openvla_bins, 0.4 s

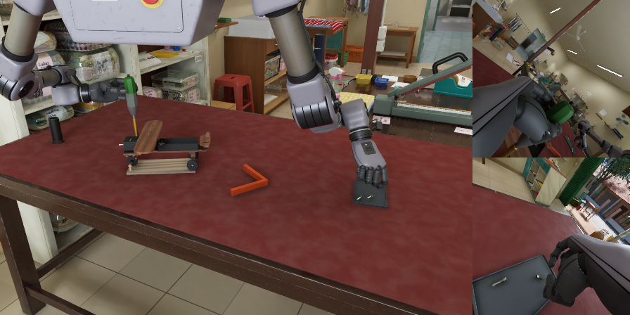R 398 84 1184, 1 90 43, 27 41 -87, 4, tips 15 33 109, 22 61 110, 5 43 74, -11 40 66, -27 37 59. L -355 -229 1329, 89 20 -41, -46 44 -77, 27, tips 15 -25 124, 22 -67 126, 5 -67 125, -13 -67 122, -31 -62 109. Base. Camera 1391, -1 -90 -43

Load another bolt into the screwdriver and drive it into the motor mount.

128 128 128 128 128 128 13 128 128 128 128 128 128 128 128 128 128 128 128 128 128 128 128 128 128 128 128 128 33 128 128 128 128 128 127 128 128 128 128 128 128 128 128 128 128 128 128
